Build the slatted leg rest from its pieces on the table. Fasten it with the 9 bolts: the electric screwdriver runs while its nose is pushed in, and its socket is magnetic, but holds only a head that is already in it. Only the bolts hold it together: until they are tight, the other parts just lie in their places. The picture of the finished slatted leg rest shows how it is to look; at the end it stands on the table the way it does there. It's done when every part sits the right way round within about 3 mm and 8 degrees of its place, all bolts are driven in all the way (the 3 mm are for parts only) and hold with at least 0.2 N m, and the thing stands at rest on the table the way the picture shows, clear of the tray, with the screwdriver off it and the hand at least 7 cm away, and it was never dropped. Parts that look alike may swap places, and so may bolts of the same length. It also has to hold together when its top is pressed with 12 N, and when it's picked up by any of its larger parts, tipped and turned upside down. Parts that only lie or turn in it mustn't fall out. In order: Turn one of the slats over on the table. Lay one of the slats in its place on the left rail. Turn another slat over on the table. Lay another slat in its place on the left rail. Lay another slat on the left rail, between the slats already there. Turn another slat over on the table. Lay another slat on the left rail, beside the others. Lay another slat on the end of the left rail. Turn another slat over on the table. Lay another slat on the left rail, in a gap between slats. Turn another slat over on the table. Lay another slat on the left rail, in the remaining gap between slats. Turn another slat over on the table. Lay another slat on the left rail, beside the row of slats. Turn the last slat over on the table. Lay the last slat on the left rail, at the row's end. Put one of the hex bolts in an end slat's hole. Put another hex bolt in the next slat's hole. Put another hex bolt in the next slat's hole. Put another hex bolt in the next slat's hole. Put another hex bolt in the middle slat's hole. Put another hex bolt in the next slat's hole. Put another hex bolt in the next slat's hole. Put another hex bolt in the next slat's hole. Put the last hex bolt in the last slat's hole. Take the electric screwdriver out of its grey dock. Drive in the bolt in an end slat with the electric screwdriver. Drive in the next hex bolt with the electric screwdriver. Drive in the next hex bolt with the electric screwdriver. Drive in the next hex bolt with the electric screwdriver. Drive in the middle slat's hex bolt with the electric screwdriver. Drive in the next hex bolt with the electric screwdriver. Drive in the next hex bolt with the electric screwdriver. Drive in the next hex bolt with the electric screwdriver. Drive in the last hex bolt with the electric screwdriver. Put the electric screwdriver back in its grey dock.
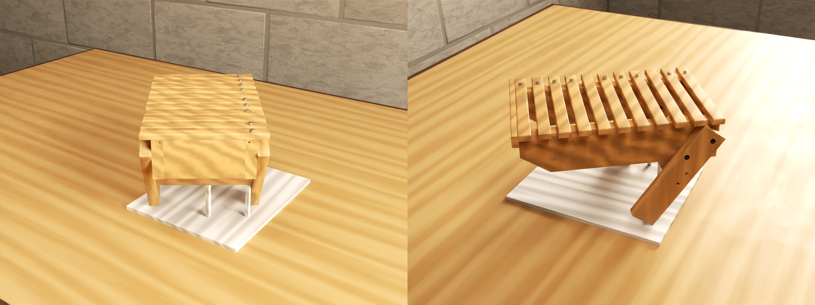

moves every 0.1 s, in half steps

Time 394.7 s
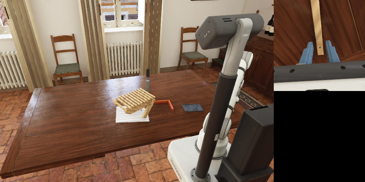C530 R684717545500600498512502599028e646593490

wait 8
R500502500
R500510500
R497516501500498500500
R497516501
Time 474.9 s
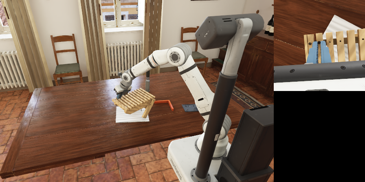C530 R467678526462589527576513564006e551575462

hold
hold
hold
hold
hold
hold
hold
hold
R500500500
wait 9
R502502501
hold
hold
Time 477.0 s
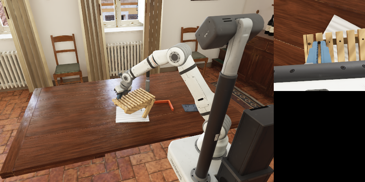C530 R467679526462589527576513564006e551575462

hold
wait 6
R500500500501500498515
R500500500501500498506
hold
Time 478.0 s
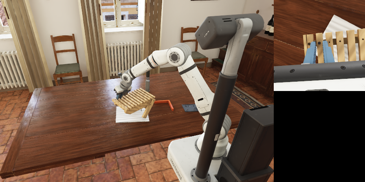C530 R467679526463589528576512564012e551575462

hold
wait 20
R500496500
R501484498
R508474503500500500503
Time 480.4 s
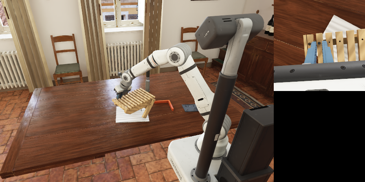C530 R467677526463589528576512564012e551575462

R530468516493498496500
R556470531487494491496
R578480541483492486500
R592492546481492482500
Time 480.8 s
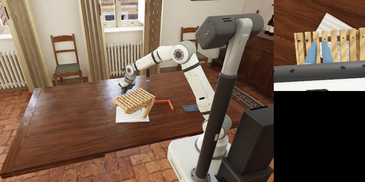C530 R477672532468592520575512565010e557572464

R598500547479492478500
R603502548479492478500
R607500546480492479500
R606498543480492479500
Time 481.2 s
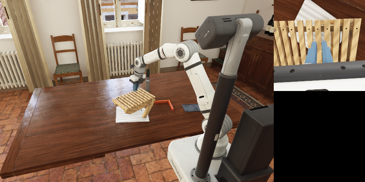C530 R499672542481598504572511568010e563574472

R608498537480490477500
R609498532480490477500
R613494526481490475500
R615494520481490475500
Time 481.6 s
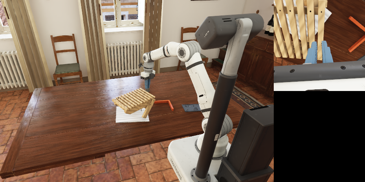C530 R522671548497599488569510572010e568577480

R614498517481490475500
R615502515481490475500
R614506514482490473500
R611508510483490472500
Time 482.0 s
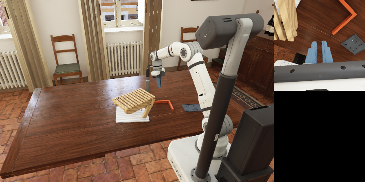C530 R547671552516596475565509575010e573580487

R610514505483488472500
R611522503485488473500
R611532500485488473500
R606540497485488473500
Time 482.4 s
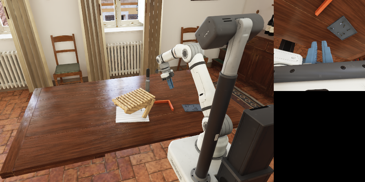C530 R571675552536587466560506580010e577583492

R600550495486490474500
R593558491487490477500
R588568487487490477500
R583574484488490478500
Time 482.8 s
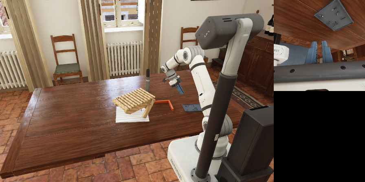C530 R591687550552576460555505583010e580589499

R580578482490490479500
R578580481490490479500
R573576484492490480500
R563570489492492483500
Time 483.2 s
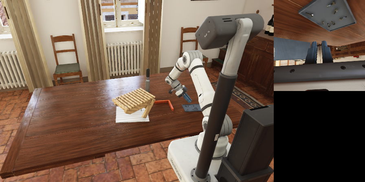C530 R608704547566563459550503586010e582598507

R545560494495494487500
R529552496497496491500
R513536499
R503522499
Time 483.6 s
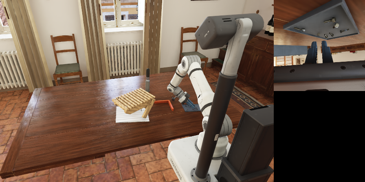C530 R615715546571557459548503588010e583607512

R500510500
hold
hold
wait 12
R498500499
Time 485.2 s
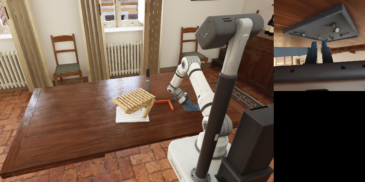C530 R615716546571558460548502588010e583608513

R497504501
R497508501
R500508500
R500508500
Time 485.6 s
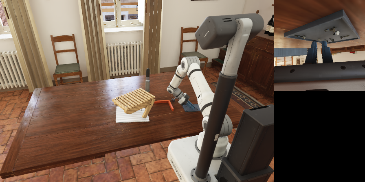C530 R615718546571557460548503588010e583609513

R500506500
R500504500
R500502500
R500504500
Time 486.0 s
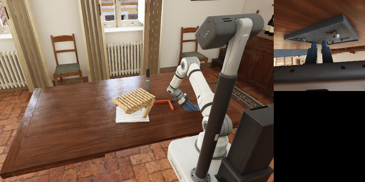C530 R615719546571558460548502588010e583610514

R500504500
R500504500
R500500500
hold
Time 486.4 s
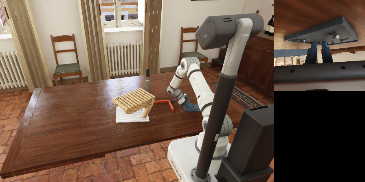C530 R615719546571557460548502588010e583610514

hold
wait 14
R500500500500500500490
hold
hold
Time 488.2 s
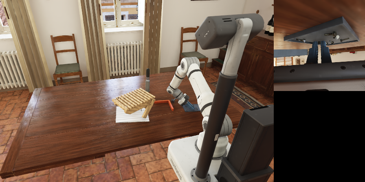C530 R615719546571557460548502588006e583610514

hold
hold
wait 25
R501496498
R499484497
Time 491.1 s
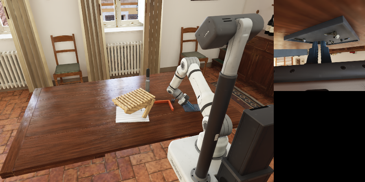C530 R615719546571557460548503588006e583610514

R493468500502502501500
R478446507503502507500
R462430513505504511500
R444422515509506516500
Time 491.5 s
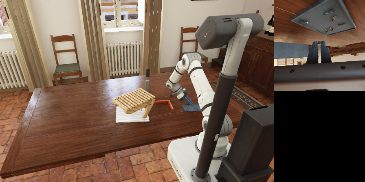C530 R609707548567563460550503587006e582602509

R431422516510506517500
R427420518511506519500
R426418517511506519500
R428418514511508519500
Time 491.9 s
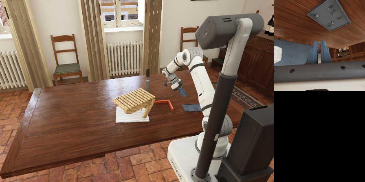C530 R593690551556574463553503585006e580591501

R424422512511508519500
R417426509513508521500
R408434503514508522500
R402444499516508523500
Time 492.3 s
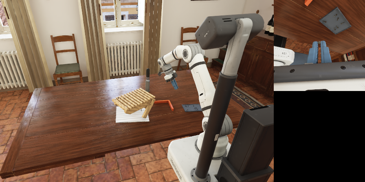C530 R574675553542585468557503582006e577583493

R397456498518508524500
R395468499519510525500
R391478497518510527500
R390490495518508527500
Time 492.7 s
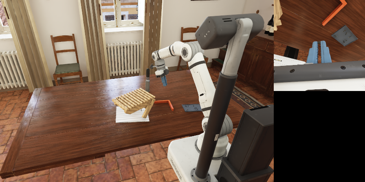C530 R551668552523595478562503578006e574579486

R388496494521508526500
R387500489522510525500
R389500483522510525500
R391502479522508525500
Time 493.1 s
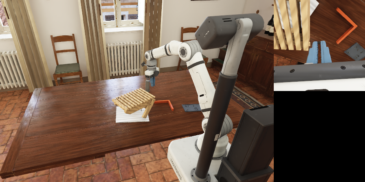C530 R527668550505600493566502575006e569576479

R390502477522508525500
R390500474522510525500
R391500468520510523500
R393502462521508522500
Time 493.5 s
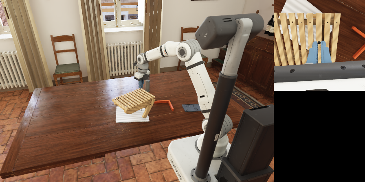C530 R504668544489599508571502570006e565573472

R397504457524508521500
R400508454523508520500
R405510455521508522500
R407508456521508519500
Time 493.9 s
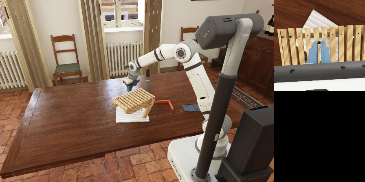C530 R483669535475594525575502566006e559571464

R414508459518506517500
R438520470514504512500
R465530484507502507500
R486528495
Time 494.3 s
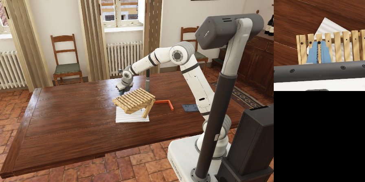C530 R471673529470589533577502564006e554573460

R497520501502500501500
R502510501
R500502500
hold
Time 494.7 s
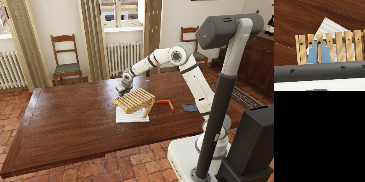C530 R471675529469589534577502564006e553573461

hold
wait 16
R502502501
hold
R500502500
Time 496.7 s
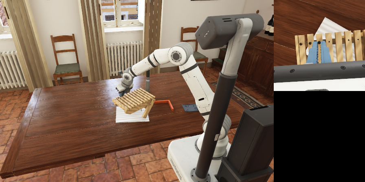C530 R471676530469589534577502564006e553574461

R500502500
R500502500
R502502501
hold
R500502500
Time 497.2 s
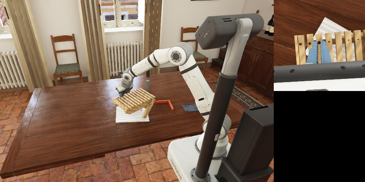C530 R472676530469589534577502564006e552574461

R500502500
R500502500
R500502500
R500504500
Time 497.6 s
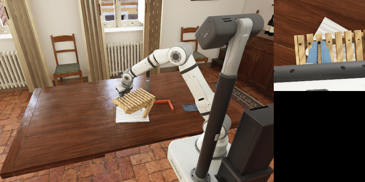C530 R471677530470589534577502564006e552574461

hold
R502502501
R502502501
hold
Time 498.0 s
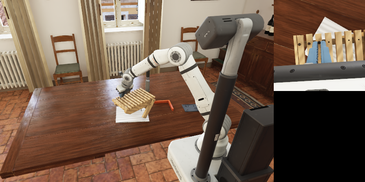C530 R472677530469589534577502564006e552574462

R500502500
R500502500
R500502500
R500502500
